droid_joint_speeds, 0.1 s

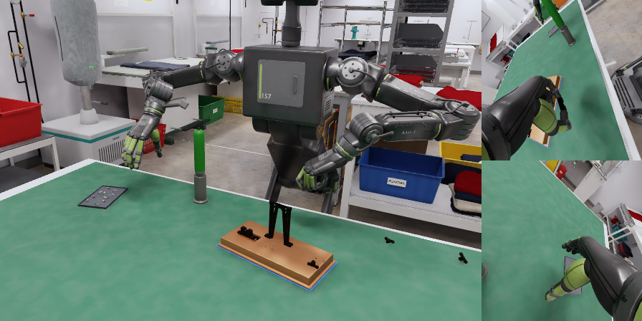R joints 20 74 -26 131 48 -70 50, 410 -309 137, 0 0 -100, 100 0 0, 96, tips 15 -12 123, 21 106 124, 4 106 125, -13 107 122, -28 104 102. L joints 26 73 -38 128 87 -57 -26, 336 214 108, 0 0 -100, -36 93 0, 15, tips 17 -25 107, 17 -67 107, 6 -44 67, -10 -41 59, -21 -40 53. Torso joints 392. Base. Camera 1268 457 562, -83 -43 -36, -46 89 1

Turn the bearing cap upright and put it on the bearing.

[0.00, 0.00, 0.00, -0.01, 0.00, 0.00, 0.00, 0.00, 0.000, 0.000, 0.000, 0.000, 0.000, 0.000, 0.000, 0.000, 0.000, 0.000, 0.000, 0.000, 0.000, 0.000, 0.000, 0.79, -0.75, -0.04, -0.44, 0.19, -0.91, -0.13, 0.87, 0.000, 0.000, 0.000, 0.000, 0.000, 0.000, 0.000, 0.000, 0.000, 0.000, 0.000, 0.000, 0.000, 0.000, 0.000, 0.000, 0.000, 0.000, 0.00]
